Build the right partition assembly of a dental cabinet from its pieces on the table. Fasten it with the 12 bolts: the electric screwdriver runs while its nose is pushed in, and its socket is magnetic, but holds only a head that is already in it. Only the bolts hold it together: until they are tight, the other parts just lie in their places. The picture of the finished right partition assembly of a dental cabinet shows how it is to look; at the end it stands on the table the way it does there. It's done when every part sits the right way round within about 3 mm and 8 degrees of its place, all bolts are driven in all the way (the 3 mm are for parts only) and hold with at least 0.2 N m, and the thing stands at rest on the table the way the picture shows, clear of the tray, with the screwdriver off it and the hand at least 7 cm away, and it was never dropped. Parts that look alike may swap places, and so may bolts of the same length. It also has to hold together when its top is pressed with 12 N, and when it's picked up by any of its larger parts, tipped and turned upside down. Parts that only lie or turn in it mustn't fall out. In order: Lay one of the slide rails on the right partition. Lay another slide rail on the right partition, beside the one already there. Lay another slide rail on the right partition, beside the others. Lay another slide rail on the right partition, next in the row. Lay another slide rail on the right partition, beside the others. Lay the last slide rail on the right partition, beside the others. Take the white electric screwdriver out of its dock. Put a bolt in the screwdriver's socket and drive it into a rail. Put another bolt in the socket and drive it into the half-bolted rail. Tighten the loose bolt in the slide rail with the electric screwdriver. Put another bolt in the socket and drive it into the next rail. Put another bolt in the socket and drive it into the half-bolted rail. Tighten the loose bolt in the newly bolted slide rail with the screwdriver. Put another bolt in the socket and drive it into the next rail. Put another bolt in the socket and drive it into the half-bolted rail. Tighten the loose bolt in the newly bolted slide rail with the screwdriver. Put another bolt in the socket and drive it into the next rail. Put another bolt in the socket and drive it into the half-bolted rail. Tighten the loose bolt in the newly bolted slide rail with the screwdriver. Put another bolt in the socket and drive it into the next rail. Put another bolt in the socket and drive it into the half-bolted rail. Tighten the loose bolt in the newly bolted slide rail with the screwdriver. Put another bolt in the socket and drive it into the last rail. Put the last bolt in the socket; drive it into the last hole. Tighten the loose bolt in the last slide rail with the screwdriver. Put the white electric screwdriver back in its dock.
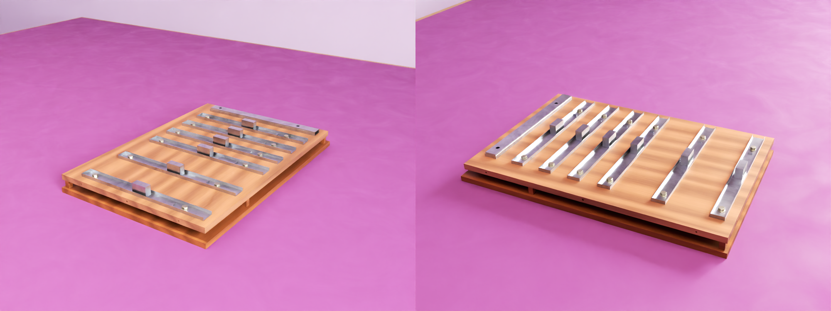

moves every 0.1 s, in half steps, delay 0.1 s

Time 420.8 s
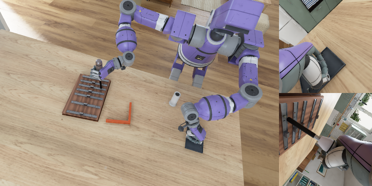C554 R460687413403514518483510402000t536563603i520536570m506535569r491532564e506644495 L603725340495600504412493547000t518460606i519447608m507455562r490457556e653659371

R529490476496488482500m499508490 L501488503498512499500
R545486458495480475500 L501488503497522497500
R557490447495476469500 L504490501496532494500
R562500440495474465500r499510489 L504492501494542494500
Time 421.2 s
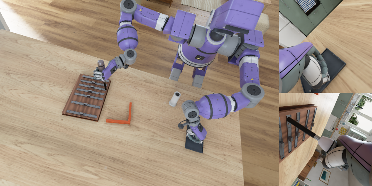C554 R467686406404527507495509401000t536563603i520536570m505535569r491532564e506643496 L603723340497600503418496557000t518460606i519447608m507455562r490457556e655657370

R563512437495474463500 L501494503492550493500e525476494
R564520435497474463500 L501496504492554493500
R563520437500474468500 L501498503494552494500i501505496
R562522438500476468500 L504500501497552497500
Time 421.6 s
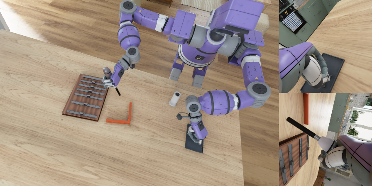C554 R483691390416553487518505402000t536563603i520536570m505535569r491532564e504647491 L604722340502600497449504586000t518460606i519447608m507455562r490457556e661652368

R562524438502478469500i502510487m500508489 L506500502498554499500e546480496
R567526436504476470500 L505500504498556499500
R566526440505478472500 L503500503500554500500
R566528440506478470500m501508490 L503500503500554500500
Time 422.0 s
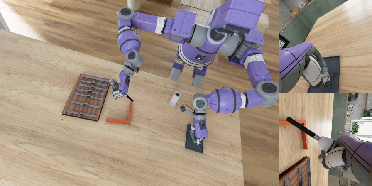C554 R496696378430568477533502406000t536563603i520536570m505535569r491532564e502654481 L604722341502600495483505598000t518460606i519447608m507455562r490457556e672649368

R566524440507480473500 L504498501500554500500e551486500
R569524438506480475500e500542435 L504500501500554500500
R573526440508480475500 L504500501501554498500
R571526439508480475500 L502496501501554498500
